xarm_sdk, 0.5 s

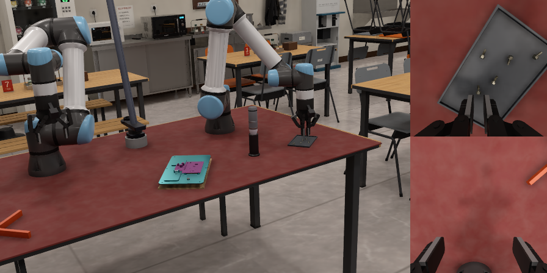R 378 -437 986, 0 -1 -100, 0 -100 1, 81. L 446 631 801, 3 0 -100, -40 -92 -1, 12. Camera 1955 -729 1427, -83 47 -30, 50 86 -6
right.set_servo_cartesian([377.7, -436.8, 985.6, 179.6, 0.2, 0.1])
right.set_gripper_position(804)
left.set_servo_cartesian([445.5, 631.0, 801.4, -179.5, -1.4, -23.7])
left.set_gripper_position(121)

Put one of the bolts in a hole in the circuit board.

right.set_servo_cartesian([377.6, -436.9, 985.6, 179.6, 0.2, 0.1])
left.set_servo_cartesian([445.6, 631.1, 790.1, -179.5, -1.4, -23.0])
